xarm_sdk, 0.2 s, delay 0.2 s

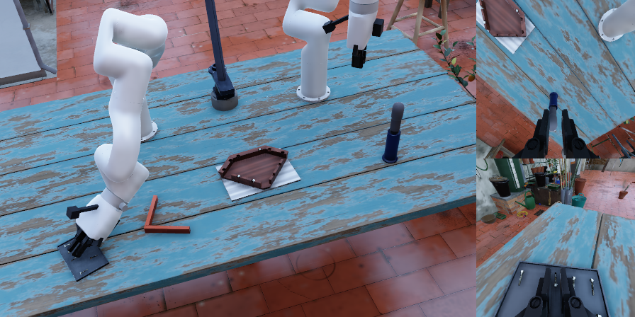R 556 -556 39, 39 -77 -51, -89 -45 0, 12. L 390 328 338, 0 0 -100, -76 65 0, 17. Camera 1536 -289 1113, -73 15 -67, 27 96 -7
right.set_servo_cartesian([556.2, -556.1, 38.7, 179.9, -59.1, -63.1])
right.set_gripper_position(117)
left.set_servo_cartesian([389.8, 328.3, 338.1, -179.9, 0.4, -130.8])
left.set_gripper_position(166)

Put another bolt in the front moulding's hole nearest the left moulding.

right.set_servo_cartesian([557.2, -557.8, 30.8, 180.1, -59.1, -62.5])
left.set_servo_cartesian([389.9, 328.3, 337.9, -179.9, 0.3, -130.8])
